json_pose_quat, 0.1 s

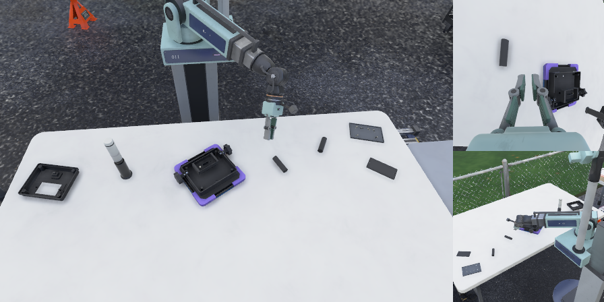R 576 300 139, 58 -15 -80, 47 -74 48, 12. Base. Camera 1258 71 949, -61 5 -79, 9 100 0
{"arm": {"position": [0.576, 0.300, 0.139], "rotation": [0.174, 0.895, 0.316, 0.261], "gripper": 0.012}, "base": [0.000, 0.000, 0.000]}

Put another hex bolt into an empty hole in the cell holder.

{"arm": {"position": [0.562, 0.363, 0.138], "rotation": [0.217, 0.803, 0.478, 0.284]}}
